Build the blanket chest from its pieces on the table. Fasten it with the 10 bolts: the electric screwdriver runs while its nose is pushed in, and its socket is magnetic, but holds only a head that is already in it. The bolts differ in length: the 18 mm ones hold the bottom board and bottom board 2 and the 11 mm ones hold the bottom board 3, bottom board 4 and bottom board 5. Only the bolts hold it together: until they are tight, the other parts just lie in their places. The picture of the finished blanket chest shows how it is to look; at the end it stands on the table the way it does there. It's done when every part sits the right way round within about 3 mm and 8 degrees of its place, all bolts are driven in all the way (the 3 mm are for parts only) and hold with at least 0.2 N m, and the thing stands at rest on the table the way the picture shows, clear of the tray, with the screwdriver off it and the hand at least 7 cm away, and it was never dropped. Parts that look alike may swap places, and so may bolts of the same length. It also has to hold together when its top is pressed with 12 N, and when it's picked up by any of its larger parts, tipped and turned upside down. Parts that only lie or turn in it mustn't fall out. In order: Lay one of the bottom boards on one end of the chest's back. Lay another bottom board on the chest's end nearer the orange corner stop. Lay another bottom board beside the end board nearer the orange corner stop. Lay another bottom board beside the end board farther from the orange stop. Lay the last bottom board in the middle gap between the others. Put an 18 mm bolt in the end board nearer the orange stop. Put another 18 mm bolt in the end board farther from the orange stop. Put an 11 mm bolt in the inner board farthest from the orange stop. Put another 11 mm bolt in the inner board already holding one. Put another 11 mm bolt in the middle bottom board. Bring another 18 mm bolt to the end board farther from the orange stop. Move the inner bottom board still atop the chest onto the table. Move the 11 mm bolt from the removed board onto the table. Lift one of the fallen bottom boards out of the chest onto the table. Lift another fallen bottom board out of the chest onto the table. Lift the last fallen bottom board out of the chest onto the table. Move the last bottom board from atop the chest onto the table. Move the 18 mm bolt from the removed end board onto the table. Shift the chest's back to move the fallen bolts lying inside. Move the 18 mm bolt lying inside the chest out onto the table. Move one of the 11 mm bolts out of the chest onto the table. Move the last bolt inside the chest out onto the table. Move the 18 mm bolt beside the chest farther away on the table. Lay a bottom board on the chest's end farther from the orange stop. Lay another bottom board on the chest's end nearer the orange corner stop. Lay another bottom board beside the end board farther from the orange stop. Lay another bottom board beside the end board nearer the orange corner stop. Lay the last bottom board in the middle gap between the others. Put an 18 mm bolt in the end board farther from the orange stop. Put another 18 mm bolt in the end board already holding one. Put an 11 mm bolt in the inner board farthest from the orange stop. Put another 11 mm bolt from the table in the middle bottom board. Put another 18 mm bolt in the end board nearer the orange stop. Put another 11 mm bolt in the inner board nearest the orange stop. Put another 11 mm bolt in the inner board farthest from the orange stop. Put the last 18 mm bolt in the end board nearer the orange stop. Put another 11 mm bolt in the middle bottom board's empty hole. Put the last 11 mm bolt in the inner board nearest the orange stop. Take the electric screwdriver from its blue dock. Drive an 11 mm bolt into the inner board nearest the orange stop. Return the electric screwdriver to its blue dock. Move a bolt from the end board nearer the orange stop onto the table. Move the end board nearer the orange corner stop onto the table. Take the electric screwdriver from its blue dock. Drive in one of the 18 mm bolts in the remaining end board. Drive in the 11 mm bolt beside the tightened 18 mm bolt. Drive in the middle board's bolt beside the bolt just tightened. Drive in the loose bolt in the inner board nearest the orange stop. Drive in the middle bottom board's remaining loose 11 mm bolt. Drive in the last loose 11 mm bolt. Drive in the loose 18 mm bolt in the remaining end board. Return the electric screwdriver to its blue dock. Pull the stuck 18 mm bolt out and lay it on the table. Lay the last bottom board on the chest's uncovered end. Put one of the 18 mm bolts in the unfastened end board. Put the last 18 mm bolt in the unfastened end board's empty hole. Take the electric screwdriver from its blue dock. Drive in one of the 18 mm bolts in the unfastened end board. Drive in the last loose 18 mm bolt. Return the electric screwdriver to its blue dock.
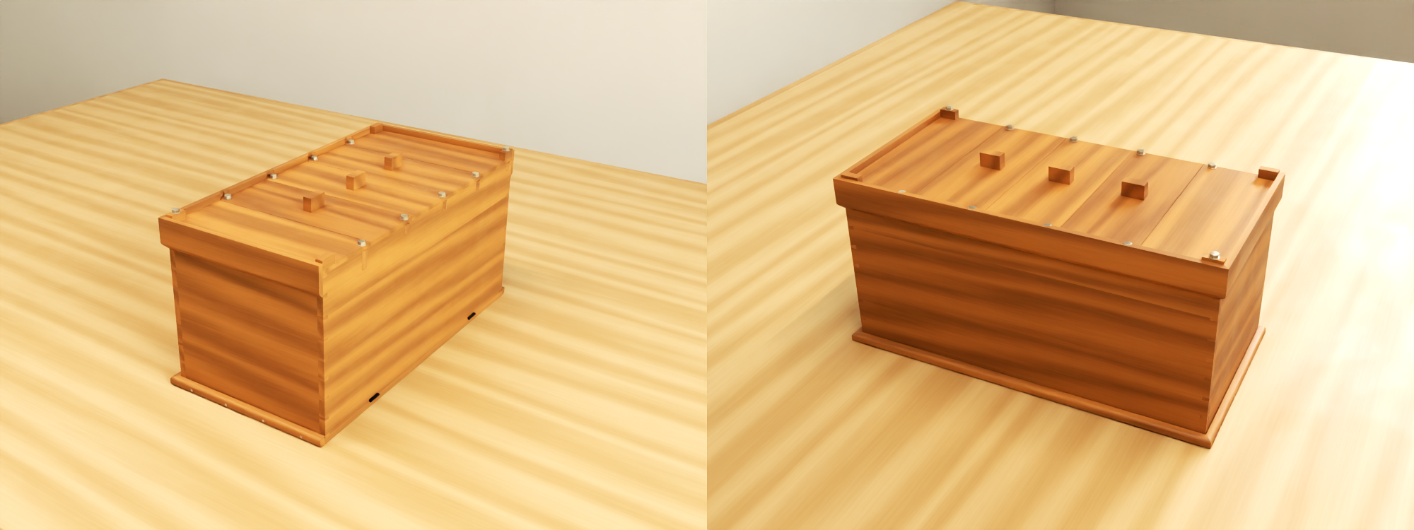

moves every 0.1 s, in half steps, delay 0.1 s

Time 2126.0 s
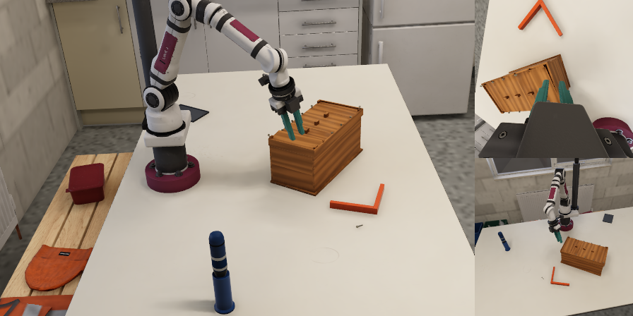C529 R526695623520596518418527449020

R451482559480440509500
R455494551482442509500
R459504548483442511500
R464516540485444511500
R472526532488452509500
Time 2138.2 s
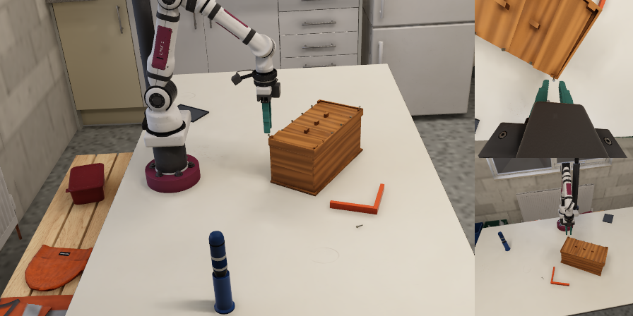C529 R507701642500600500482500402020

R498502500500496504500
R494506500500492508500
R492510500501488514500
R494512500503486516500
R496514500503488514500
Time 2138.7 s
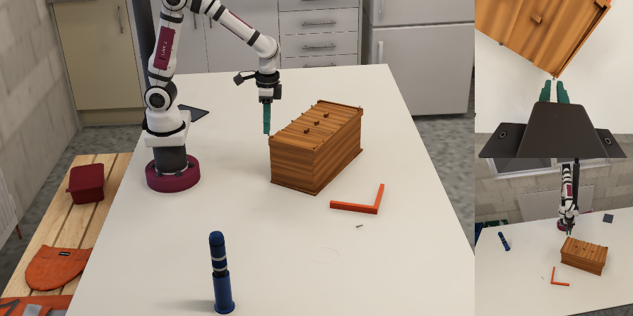C529 R506702642491600501490500401011

R498512500501492510500
R502510500500496506500
R504508500500498502500
hold
R502502500
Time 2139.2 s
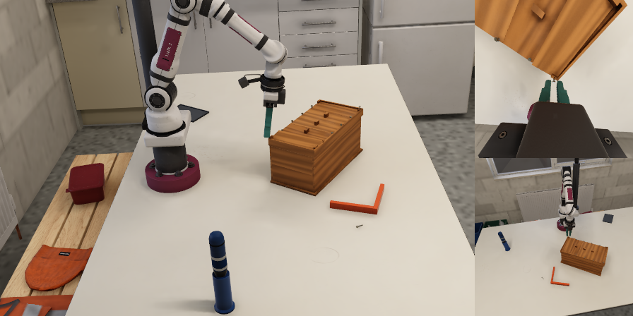C529 R506705642486599501494500400011

hold
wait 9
R500500500500500500489
hold
hold
R500500500
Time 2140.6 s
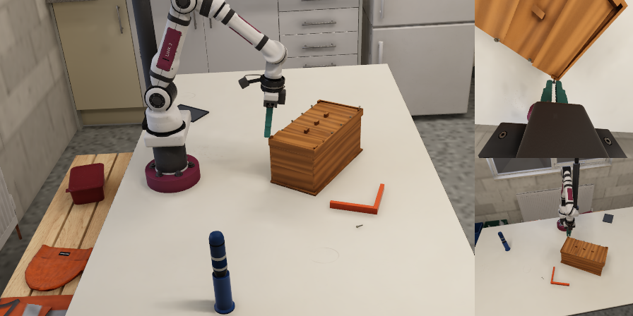C529 R506705642486599501494500400006

hold
hold
hold
hold
hold
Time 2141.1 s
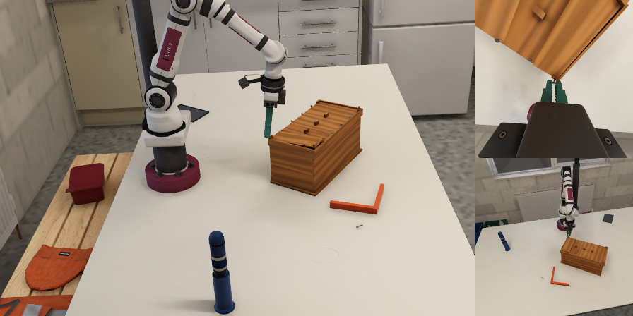C529 R506705642486599500494500400006

hold
hold
hold
R500502500
R500502500
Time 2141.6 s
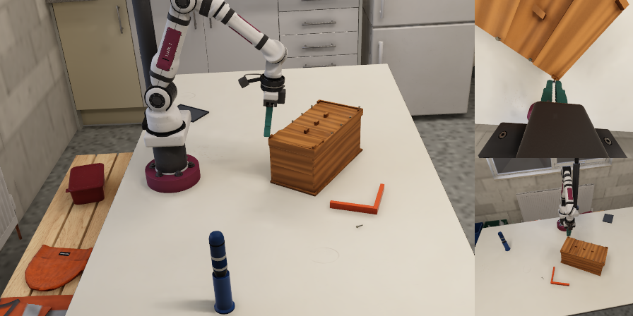C529 R506705642486599501494500400006

R500500500
R500496500
R498494500
R496492500
R496492500
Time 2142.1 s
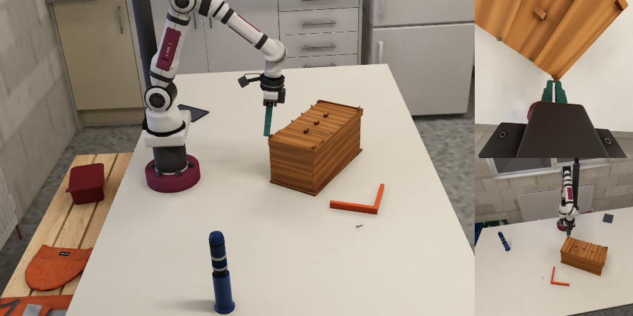C529 R506704642486599501494500400005

R496490500
R496488500
R496488500
R496492500
R500500500
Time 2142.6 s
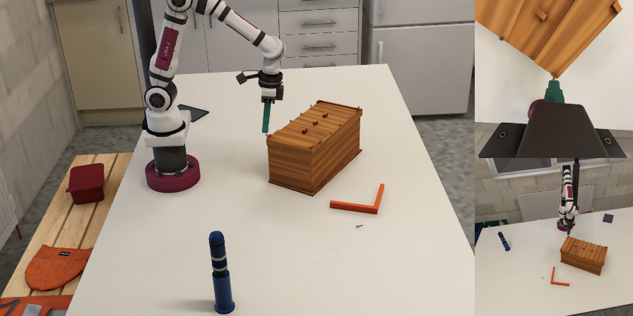C529 R505702642486599501494500400000

hold
hold
hold
hold
hold
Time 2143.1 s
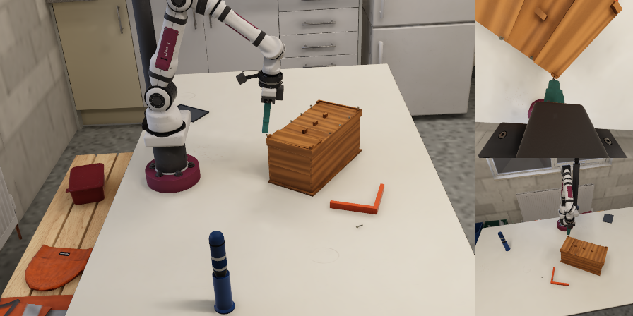C529 R505702642486599501494500400000

hold
hold
hold
hold
hold
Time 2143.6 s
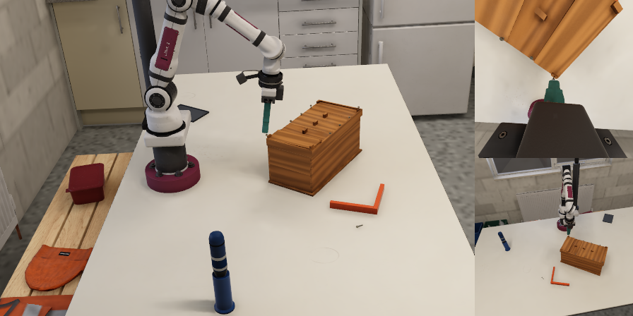C529 R505702642486599501494500400000

hold
hold
hold
hold
hold
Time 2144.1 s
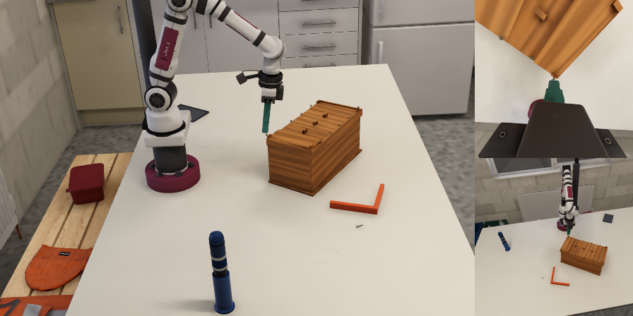C529 R505702642486599501494500400000

hold
hold
hold
hold
hold
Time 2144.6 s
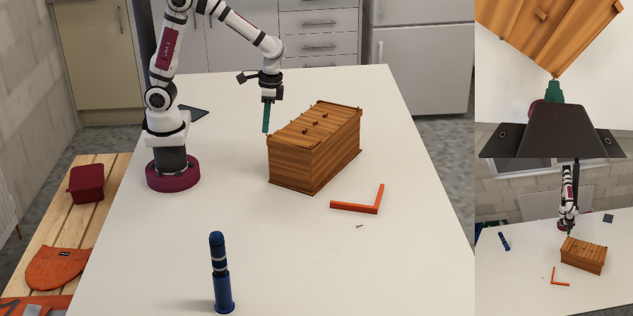C529 R505702642486599501494500400000

hold
hold
hold
hold
hold
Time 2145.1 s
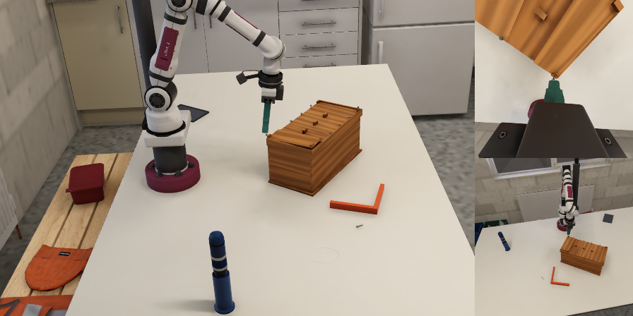C529 R505702642486599501494500400000

hold
hold
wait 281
R500494500
R500488498
R504480496500496498500
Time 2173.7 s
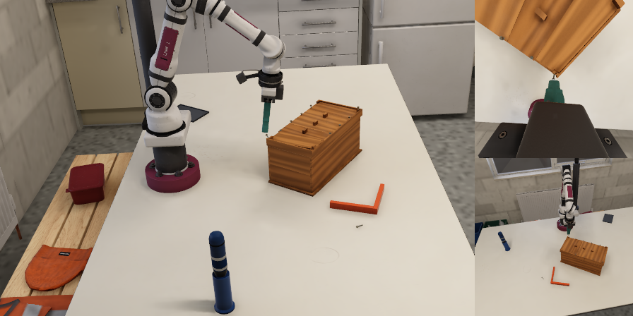C529 R505701642486599501494500400000

R514474493500490498522
R525476485502478496500
R537484476504468494500
R550494467504456492500
R562502463503448490500
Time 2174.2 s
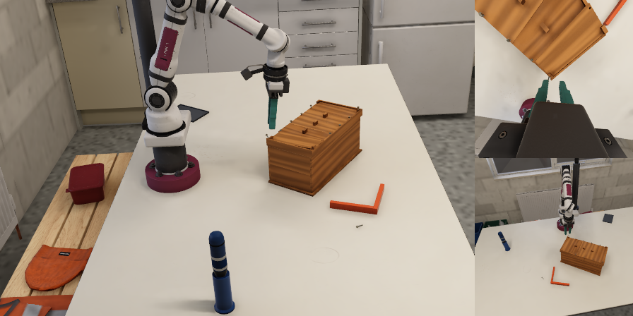C529 R511696638490599501512502401022

R566508458503444488500
R566510456501442488500
R566510454499440488500
R566510454497442486500
R560508457495448488500
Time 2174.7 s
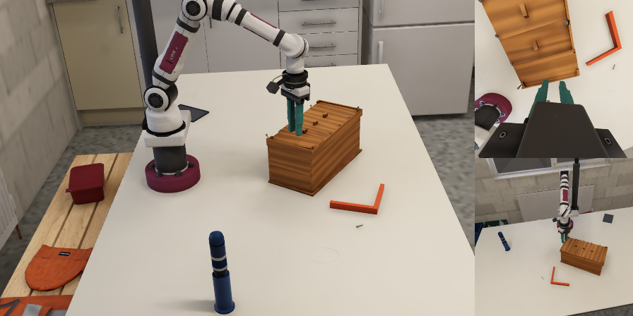C529 R528698627498600500559501420022

R550506463495454490500
R537504474498466492500
R525502483498480494500
R514502491498490496500
hold
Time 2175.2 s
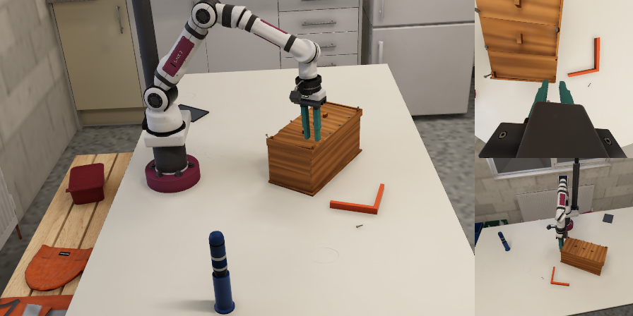C529 R539699619505600498581495442022

hold
hold
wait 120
R500500500500500500494
R500502500
R502506502
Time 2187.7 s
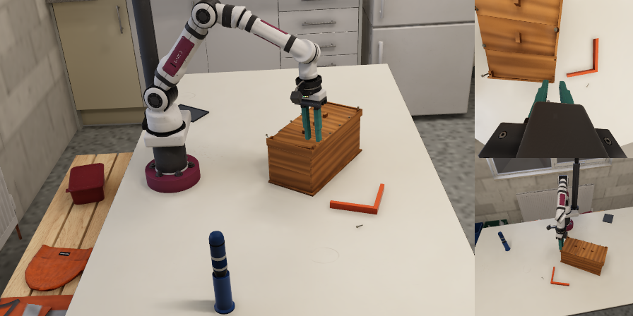C529 R539699619506600498581494442016

R502512502498500500500
R502516502
R502518502
R500518502500500502500
R500516502498500502503
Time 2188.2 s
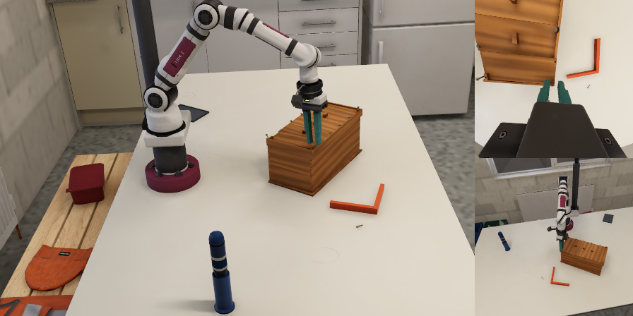C529 R539703620505600497581494442016

R500512500
R500508500500500500497
R500506500
hold
hold
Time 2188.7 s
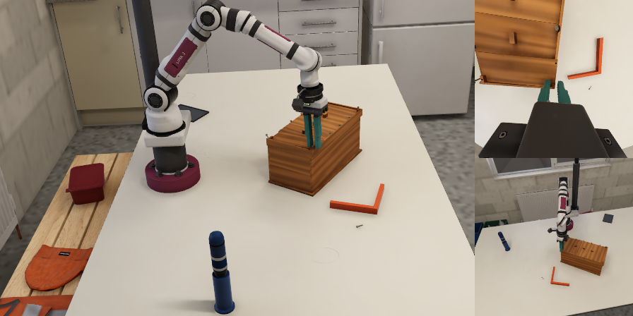C529 R539705620505600497582494442014

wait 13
R500500500500500500486
hold
hold
hold
hold
hold
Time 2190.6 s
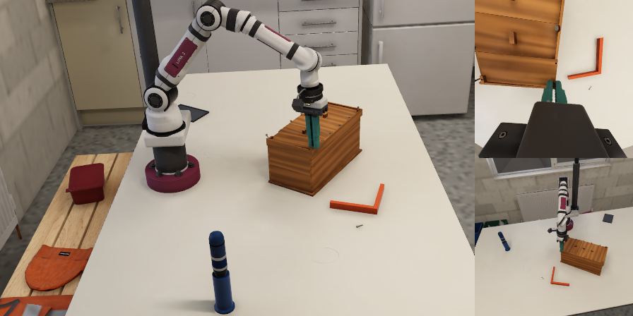C529 R539705620505600497582494442005

hold
hold
hold
hold
hold
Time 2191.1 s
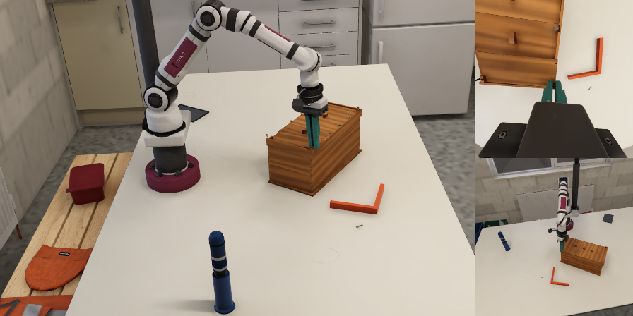C529 R539705620505600497581494442005

hold
hold
hold
hold
hold
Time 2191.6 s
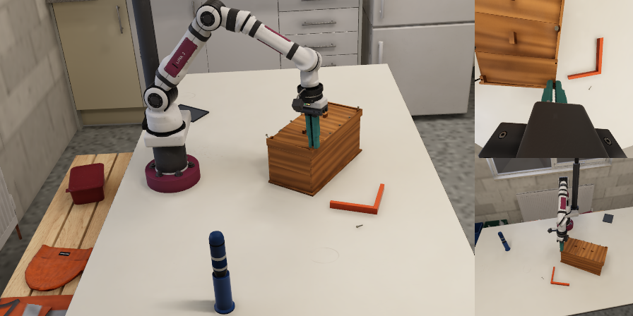C529 R539705620505600497581494442005

hold
hold
hold
hold
hold
hold
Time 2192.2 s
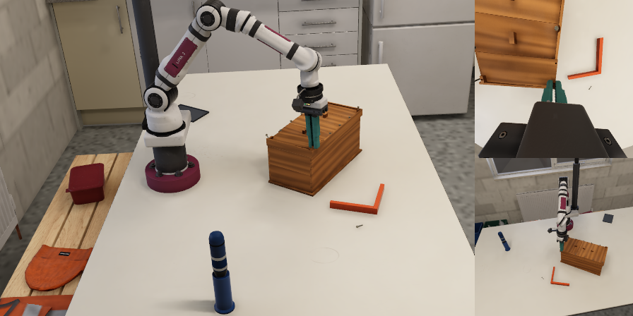C529 R539705620505600497581494442005

hold
hold
hold
hold
hold
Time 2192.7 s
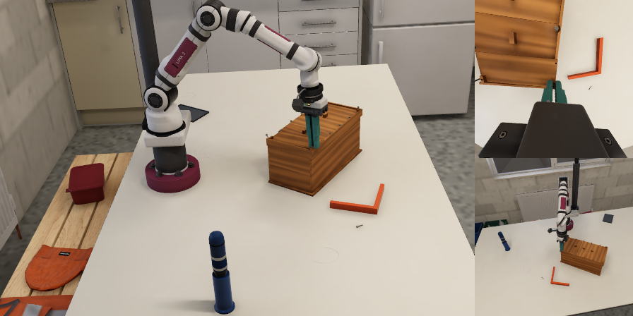C529 R539705620505600497581494442005

hold
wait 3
R500498500
R500494500
R498490500
R498486502
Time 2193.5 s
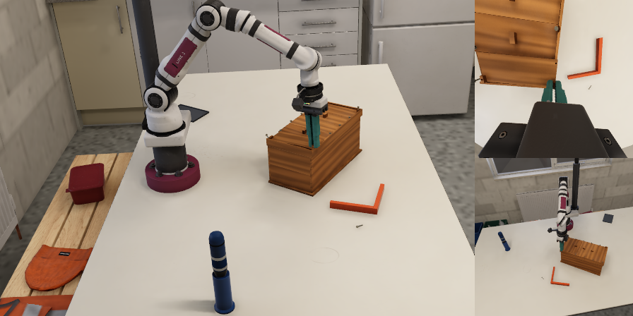C529 R539704620505600497581494442005

R498480502
R500470502
R500466500
R500468500
R500474500
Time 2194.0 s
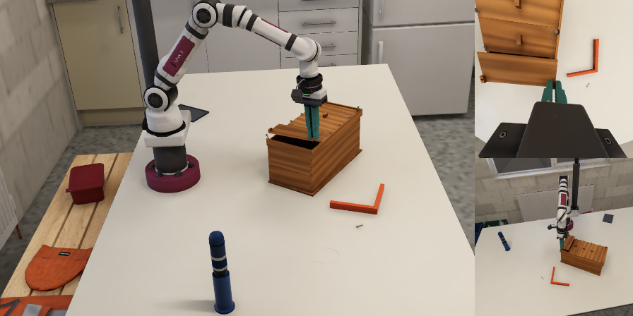C529 R539698620505600497582494442005

R502482500
R502488500
hold
R500498500
hold
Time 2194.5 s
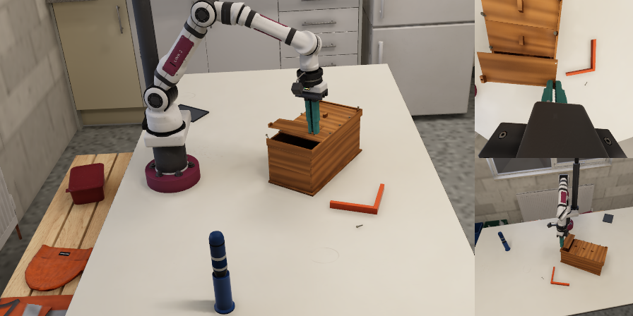C529 R539694620505600497582494442005

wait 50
R498494498
R494486494500502500500
R487480483500506500500
R476478467500508502500
R465490450502512502500
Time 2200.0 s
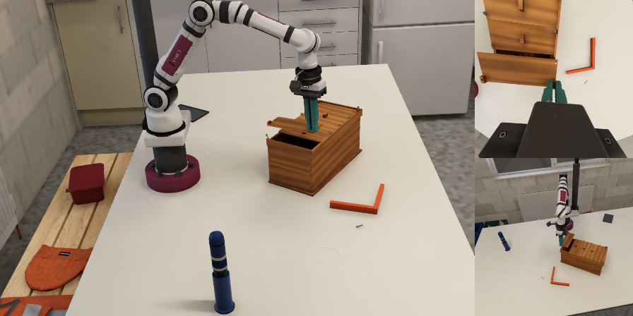C529 R538692618505600497580494441005

R454510434502514504500
R448536427500514504500
R446560427500512504500
R450574433500512502500
R455582438500512502500
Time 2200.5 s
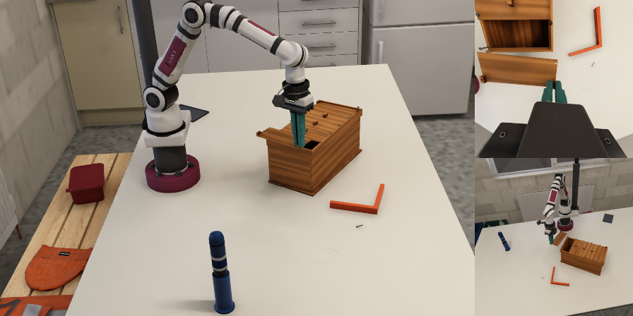C529 R526697602503600498573497432005

R455584442500510502500
R455584444500510502500
R457586446498510502500
R459590450498512502500
R466586456500510502500
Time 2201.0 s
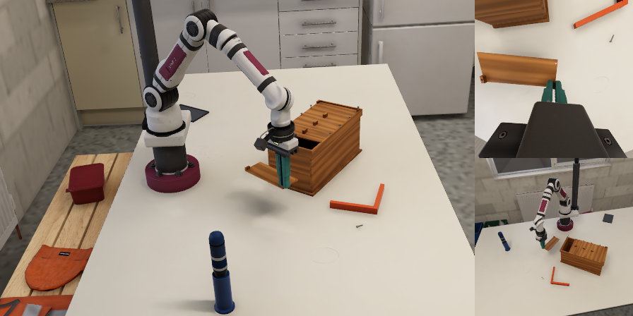C529 R515719587501600500567499425005

R476578463500508500500
R484562473500506500500
R491542486498504500500
R496522496498502500500
hold
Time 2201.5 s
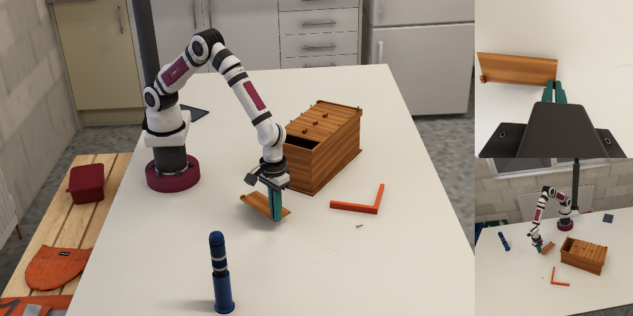C529 R509737579500600500561500421005

hold
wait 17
R500502500
R502504500
R504508500
R504512502
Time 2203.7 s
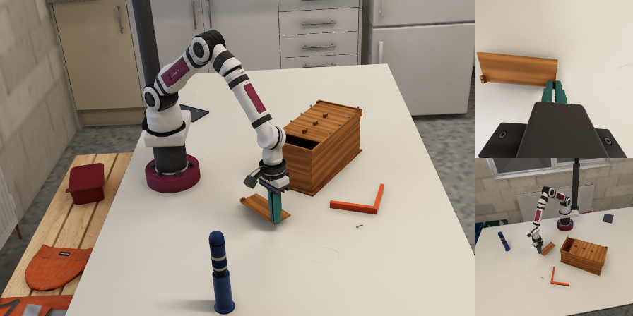C529 R509738579500600500561500421005

R502516502
R500518502
R500516500
R500512500
R502510500500502500500
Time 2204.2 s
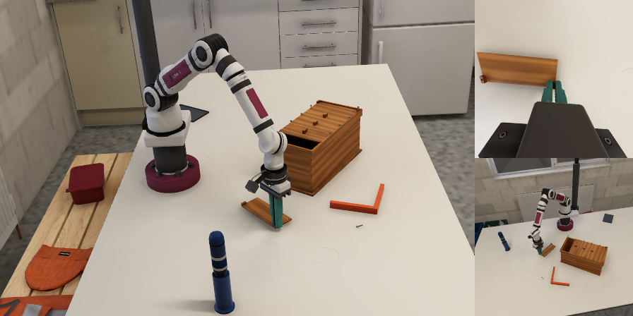C529 R509742579500600500561500421005

hold
R500504502500500500509
hold
R500500500500500500515
hold
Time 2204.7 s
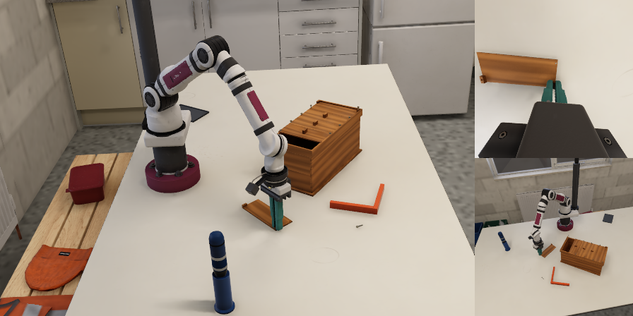C529 R509744579500600500561500420005

R500500500
hold
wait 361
R500496500
R500490500
R500482498500502500500
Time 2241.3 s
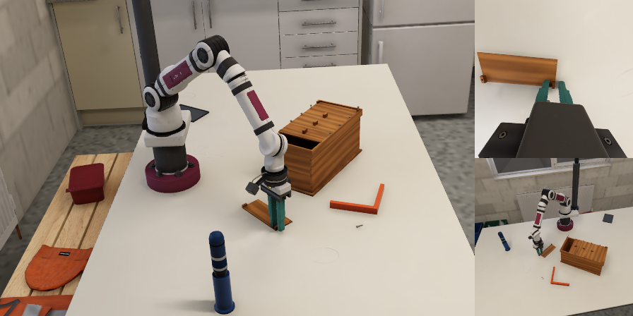C529 R509743579500600500560500420020

R496470492500508498500
R489458483498516494540
R482452473497528490540
R478446461495538488540
R471438447495546486500
